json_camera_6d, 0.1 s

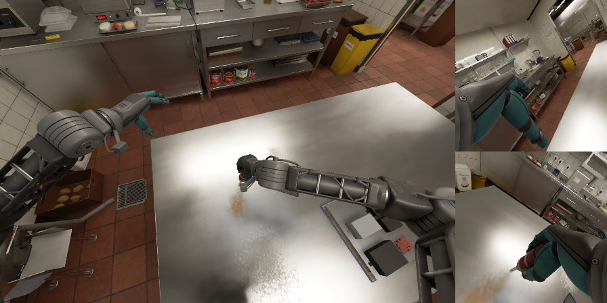R 65 94 617, -4 57 82, -33 -78 53, 31, tips 15 21 124, 23 67 125, 6 68 125, -10 41 64. L -225 -111 496, 19 9 98, -34 94 -2, 96, tips 15 12 123, 21 -106 124, 4 -106 125, -13 -107 122. Base. Head 3 59. Camera 1472, 0 -51 -86
{"right": {"position": [0.065, 0.094, 0.617], "rotation": [-0.944, 0.246, -0.221, -0.328, -0.785, 0.526], "gripper": 0.031, "thumb": [0.015, 0.021, 0.124], "index": [0.023, 0.067, 0.125], "middle": [0.006, 0.068, 0.125], "ring": [-0.010, 0.041, 0.064]}, "left": {"position": [-0.225, -0.111, 0.496], "rotation": [0.922, 0.325, -0.212, -0.336, 0.941, -0.020], "gripper": 0.096, "thumb": [0.015, 0.012, 0.123], "index": [0.021, -0.106, 0.124], "middle": [0.004, -0.106, 0.125], "ring": [-0.013, -0.107, 0.122]}, "base": [0.000, 0.000, 0.000], "head": [0.044, 1.031]}

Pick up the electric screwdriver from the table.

{"right": {"position": [0.065, 0.097, 0.620], "rotation": [-0.944, 0.246, -0.221, -0.328, -0.785, 0.526], "gripper": 0.028, "thumb": [0.015, 0.024, 0.124], "index": [0.023, 0.066, 0.125], "middle": [0.006, 0.067, 0.125], "ring": [-0.010, 0.041, 0.064]}, "left": {"position": [-0.225, -0.110, 0.496], "rotation": [0.922, 0.325, -0.212, -0.336, 0.942, -0.020], "gripper": 0.096, "thumb": [0.015, 0.012, 0.123], "index": [0.021, -0.106, 0.124], "middle": [0.004, -0.106, 0.125], "ring": [-0.013, -0.107, 0.121]}, "base": [0.000, 0.000, 0.000], "head": [0.044, 1.031]}
